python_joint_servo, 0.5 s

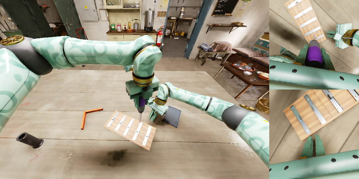R joints 72 28 -82 78 -114 98 -117, 461 -99 811, -36 30 -88, 72 70 -6, 9. L joints 111 11 -92 101 -112 106 -98, 408 -20 1033, 0 -1 -100, 43 -90 1, 33. Torso joints 298. Base. Camera 165 2 1339, 73 2 -68, 2 -100 0
right.servo_j([1.260, 0.489, -1.424, 1.370, -1.983, 1.716, -2.046])
right.gripper.move(0.009)
left.servo_j([1.943, 0.184, -1.599, 1.765, -1.948, 1.856, -1.710])
left.gripper.move(0.033)
torso.move(0.298)
base.move(0.000, 0.000, 0.000)

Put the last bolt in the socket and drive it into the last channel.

right.servo_j([1.323, 0.772, -1.512, 1.656, -2.225, 1.662, -1.797])
right.gripper.move(0.011)
left.servo_j([1.966, 0.218, -1.593, 1.786, -1.929, 1.875, -1.730])
left.gripper.move(0.023)
